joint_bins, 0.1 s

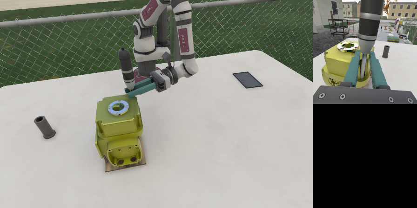R joints -20 44 120 -117 105 -46, 379 -119 206, 26 -96 -8, -97 -25 -6, 22. Camera 866 -125 561, -74 15 -65, 22 97 -4

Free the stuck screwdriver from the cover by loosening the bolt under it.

130 133 113 136 136 115 69
